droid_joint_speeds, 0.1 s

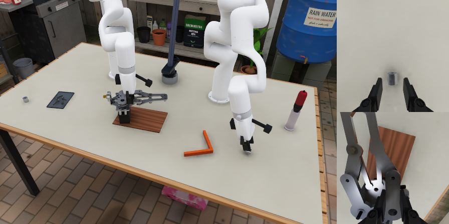R joints 28 6 11 122 -1 51 -71, 432 -32 154, 0 0 -100, 94 35 0, 27. L joints 17 6 -42 146 -35 23 -89, 429 534 63, 4 34 -94, 99 -11 0, 42. Camera 1285 499 881, -72 -28 -64, -37 93 0

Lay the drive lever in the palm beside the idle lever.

[-0.01, -0.02, -0.01, 0.04, 0.00, -0.02, -0.02, 1.00, 0.00, 0.00, 0.00, 0.00, 0.00, 0.00, 0.00, 0.53]
